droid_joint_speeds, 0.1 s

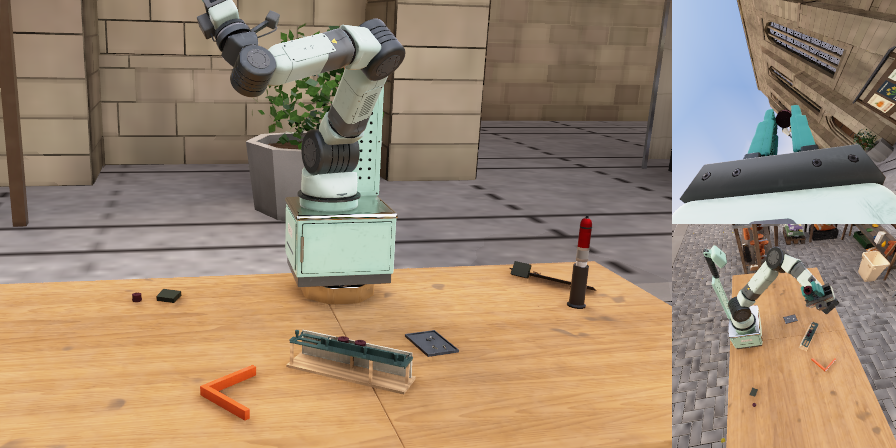R joints -17 43 -75 92 -95 93 -24, 297 -353 766, -56 -39 73, -82 17 -54, 22. Camera 1820 -398 693, -94 20 -26, 20 98 3

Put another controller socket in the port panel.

[-0.27, -0.09, 0.20, 0.21, 0.18, -0.07, 0.20, 0.81]
